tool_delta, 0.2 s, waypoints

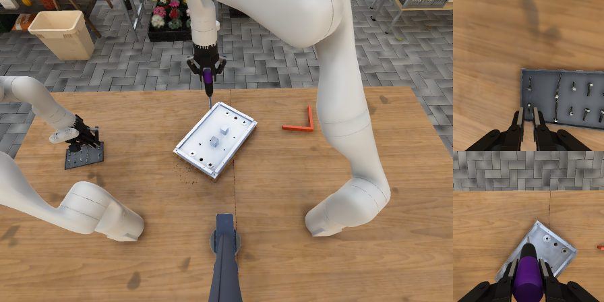R -66 564 622, -1 100 0, 100 1 2, 31. L -537 764 465, 12 99 3, -95 13 -29, 13. Camera 808, 0 87 49, 100 0 0

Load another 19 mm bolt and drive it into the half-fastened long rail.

R500501509499500500470 L500501500
